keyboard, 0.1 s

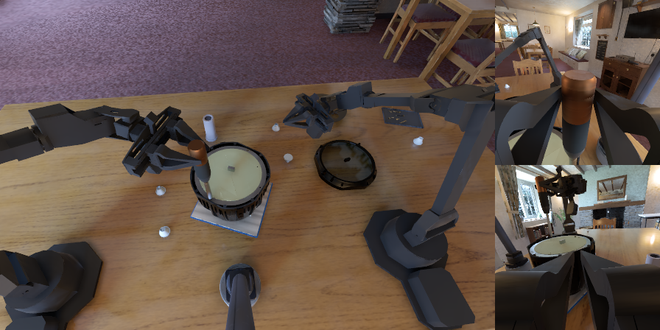R 114 458 483, -89 3 -45, -45 3 89, 7. L -87 325 258, 94 8 -34, -34 1 -94, 31. Head -6 54. Camera 659, 0 81 59, 100 0 0

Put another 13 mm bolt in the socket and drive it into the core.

L> x5
